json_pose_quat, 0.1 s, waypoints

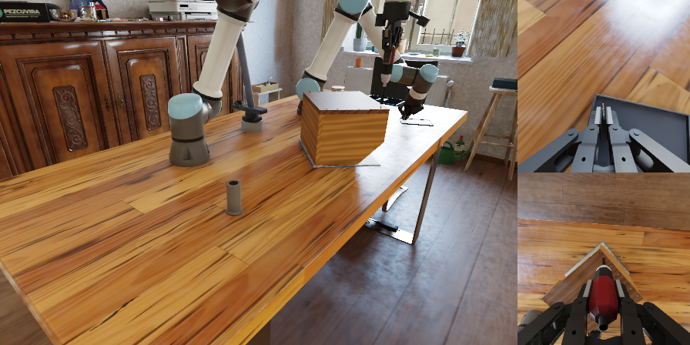R 595 -24 376, 1 1 -100, 7 -100 -1, 30. L 502 612 30, -34 42 -84, 78 63 0, 6. Camera 989 -1130 489, -58 69 -43, 76 64 1
{"right": {"position": [0.595, -0.024, 0.376], "rotation": [0.003, -0.999, -0.033, -0.003], "gripper": 0.030}, "left": {"position": [0.502, 0.612, 0.030], "rotation": [0.253, -0.414, -0.865, -0.124], "gripper": 0.006}}

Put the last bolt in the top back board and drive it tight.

{"right": {"position": [0.595, -0.024, 0.371], "rotation": [0.003, -1.000, -0.029, -0.003], "gripper": 0.020}, "left": {"rotation": [0.254, -0.413, -0.867, -0.119], "gripper": 0.000}}
